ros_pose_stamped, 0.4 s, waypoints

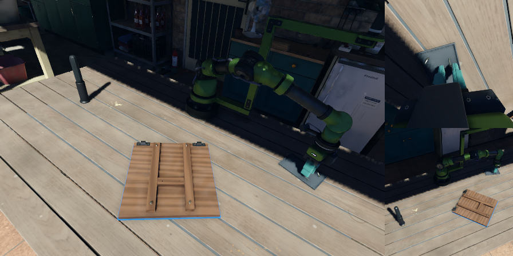R 123 527 35, 0 0 -100, 93 -36 0, 20. Camera 792 431 593, -67 -40 -62, -57 82 8
pose: {position: {x: 0.1235, y: 0.5266, z: 0.0347}, orientation: {x: -0.825, y: -0.565, z: 0.002, w: 0.000}}
gripper: {position: 0.0200}

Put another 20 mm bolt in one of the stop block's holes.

pose: {position: {x: 0.1267, y: 0.5258, z: 0.0147}, orientation: {x: -0.828, y: -0.561, z: 0.002, w: 0.000}}
gripper: {position: 0.0108}
